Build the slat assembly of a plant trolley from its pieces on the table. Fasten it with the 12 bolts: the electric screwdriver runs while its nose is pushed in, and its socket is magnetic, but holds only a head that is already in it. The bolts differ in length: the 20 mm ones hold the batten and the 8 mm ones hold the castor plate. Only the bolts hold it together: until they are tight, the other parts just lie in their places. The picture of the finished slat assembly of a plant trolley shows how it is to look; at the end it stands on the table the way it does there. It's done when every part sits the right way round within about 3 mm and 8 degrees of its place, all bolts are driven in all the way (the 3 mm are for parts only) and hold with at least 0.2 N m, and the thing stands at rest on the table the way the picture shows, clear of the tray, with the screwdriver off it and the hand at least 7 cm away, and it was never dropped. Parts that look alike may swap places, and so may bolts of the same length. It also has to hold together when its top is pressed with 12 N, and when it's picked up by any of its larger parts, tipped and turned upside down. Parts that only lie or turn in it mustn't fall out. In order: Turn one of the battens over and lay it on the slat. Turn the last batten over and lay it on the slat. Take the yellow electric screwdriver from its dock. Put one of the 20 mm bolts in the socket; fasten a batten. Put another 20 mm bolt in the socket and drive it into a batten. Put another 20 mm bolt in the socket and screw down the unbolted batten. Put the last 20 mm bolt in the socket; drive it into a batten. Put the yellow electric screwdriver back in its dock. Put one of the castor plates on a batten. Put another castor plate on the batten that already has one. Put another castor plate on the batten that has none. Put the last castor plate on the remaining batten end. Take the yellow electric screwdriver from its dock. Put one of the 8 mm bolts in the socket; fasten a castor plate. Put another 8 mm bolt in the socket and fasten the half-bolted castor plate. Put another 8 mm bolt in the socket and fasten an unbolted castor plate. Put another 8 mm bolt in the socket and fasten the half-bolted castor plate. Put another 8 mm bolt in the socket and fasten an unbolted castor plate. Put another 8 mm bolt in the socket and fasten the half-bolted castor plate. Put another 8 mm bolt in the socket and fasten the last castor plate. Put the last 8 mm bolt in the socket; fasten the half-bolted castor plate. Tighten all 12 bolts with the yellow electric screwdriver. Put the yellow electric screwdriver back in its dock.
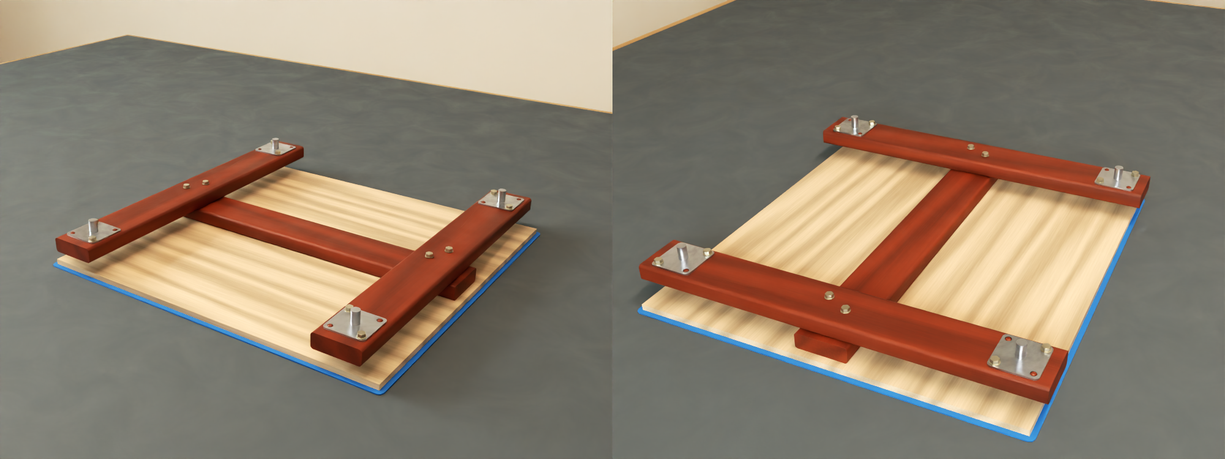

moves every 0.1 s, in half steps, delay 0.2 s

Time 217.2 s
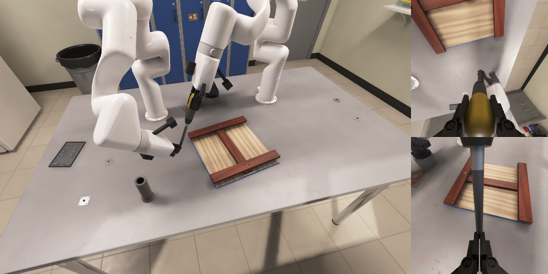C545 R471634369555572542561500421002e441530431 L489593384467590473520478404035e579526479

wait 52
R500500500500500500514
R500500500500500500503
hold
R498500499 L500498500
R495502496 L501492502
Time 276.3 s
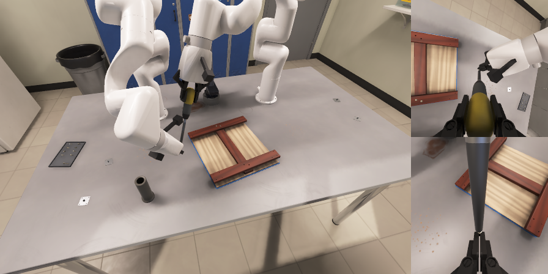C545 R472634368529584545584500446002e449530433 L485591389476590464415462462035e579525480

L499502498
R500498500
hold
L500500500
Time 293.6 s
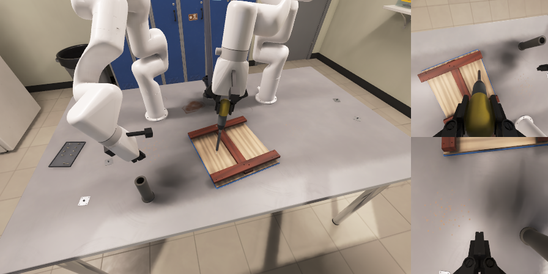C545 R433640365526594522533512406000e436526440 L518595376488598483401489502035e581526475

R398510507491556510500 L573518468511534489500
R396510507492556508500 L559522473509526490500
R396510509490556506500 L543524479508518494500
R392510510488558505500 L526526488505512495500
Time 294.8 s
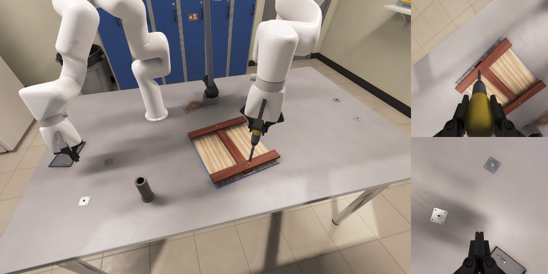C545 R365647371514595474417496444000e429529431 L543606365499600500408499539035e582531463

R441520504489532493500
R462528504493522494500
R482528499495510496500
R494528498498504499500
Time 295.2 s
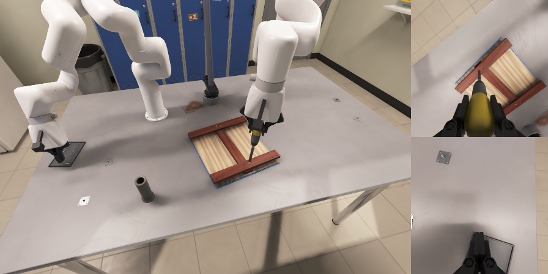C545 R348651372510592461404499474000e423534421 L543606365499600500408499539035e582531463

R496522499
R501516498
R499510504
R499504502
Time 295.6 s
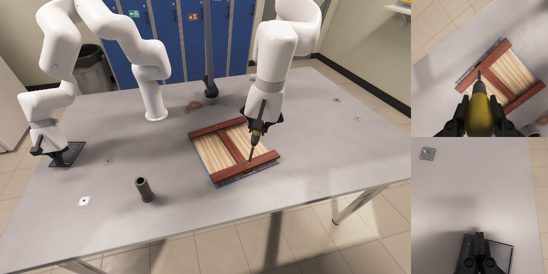C545 R345656372509591459402500478000e420538416 L543606365499600501408499539035e582531463

R498502506
R497500510
R499500512e502500499
R497496512
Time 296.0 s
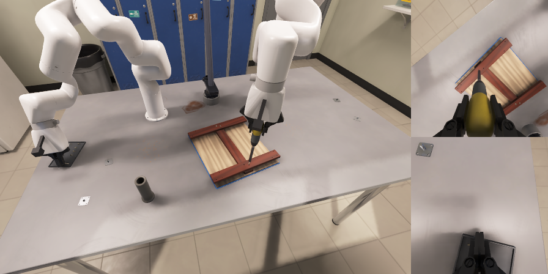C545 R345658373509591459402500478000e420538415 L543606365499600501408499539035e582531463

R498494506
R497492503
R502492501
R502494501 Le493500504
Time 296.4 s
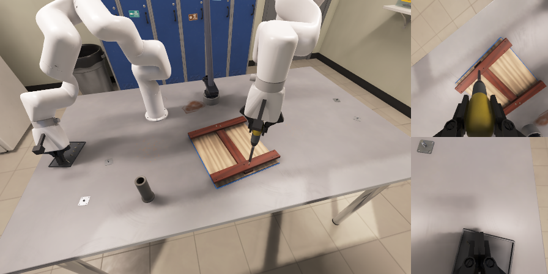C545 R344657375509591459402500479000e420538416 L543606365499600501408499539035e582531463

R500494500
hold
hold
hold
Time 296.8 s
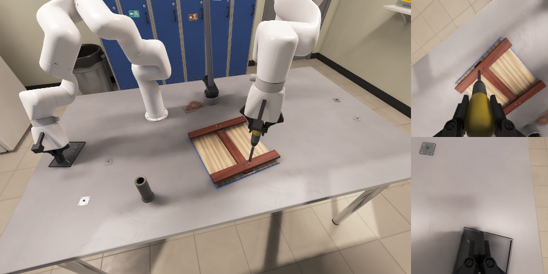C545 R344656375509591459402500478000e420537417 L543606365499600501408499539035e581531463

hold
hold
hold
hold
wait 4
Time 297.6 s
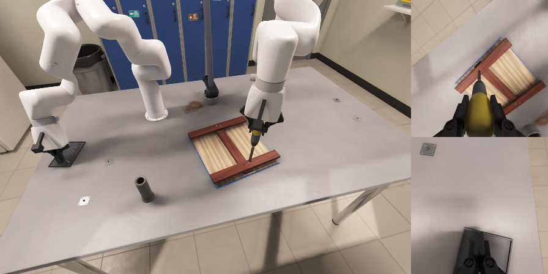C545 R344656375509591459402500478000e420537417 L543606365499600501408499539035e581531463

hold
hold
hold
hold
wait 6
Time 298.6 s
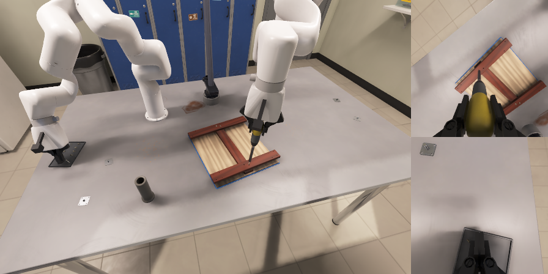C545 R344656375509591459402500478000e420537417 L543606365499600501408499539035e581531463

hold
hold
hold
hold
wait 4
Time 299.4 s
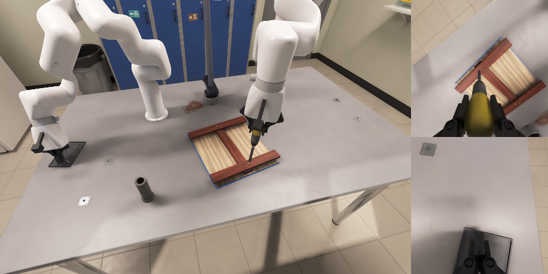C545 R344656375509591459402500478000e420537417 L543606365499600501408499539035e581531463

hold
hold
hold
hold
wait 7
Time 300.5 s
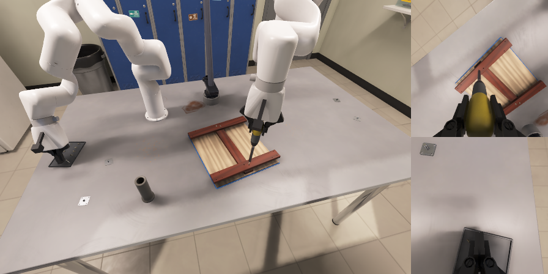C545 R344656375509591459402500478000e420537417 L543606365499600501408499539035e581531463

hold
hold
hold
hold
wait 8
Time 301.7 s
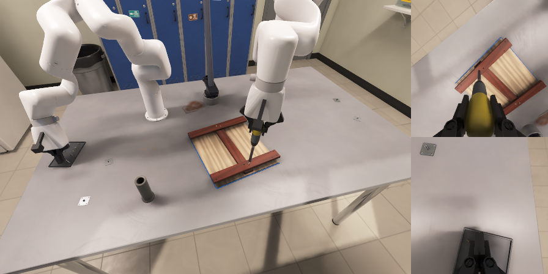C545 R344656375509591459402500478000e420537417 L543606365499600501408499539035e581531463

hold
hold
hold
hold
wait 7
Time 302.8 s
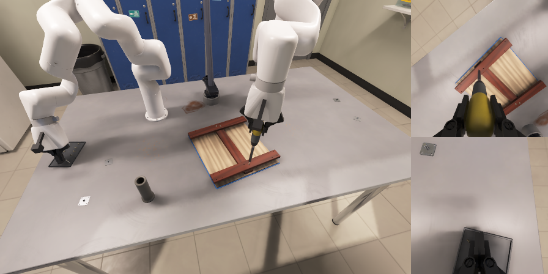C545 R344656375509591459402500478000e420537417 L543606365499600501408499539035e581531463

hold
hold
hold
hold
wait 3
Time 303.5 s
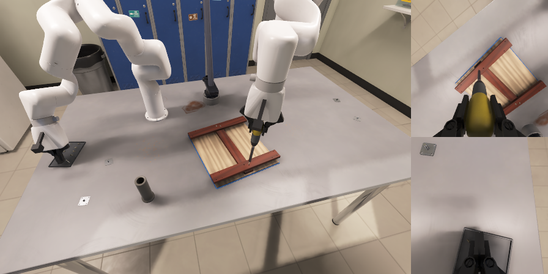C545 R344656375509591459402500478000e420537417 L543606365499600501408499539035e581531463

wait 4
L502500501
L502502501
L502504501
L500506500
